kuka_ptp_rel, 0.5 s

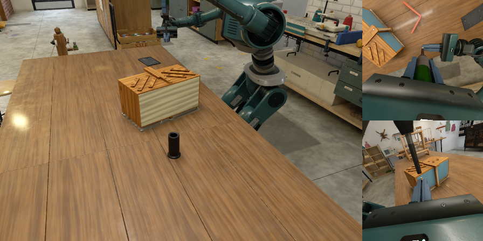R joints 49 58 -57 112 -38 40 -73, 431 -71 1001, 9 99 -13, 100 -9 0, 2. L joints 119 0 -87 67 -64 103 51, 432 -61 1143, 0 0 -100, -34 -94 0, 31. Torso joints 346. Base. Camera 505 1301 1373, -9 -84 -53, -99 11 0

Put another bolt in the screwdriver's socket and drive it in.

R: GRIP(0.0)
L: PTP_REL {A1 -1.66, A2 0.69, A3 -0.87, A4 2.65, A5 -0.95, A6 -2.08, A7 1.12}
L: GRIP(1.5)
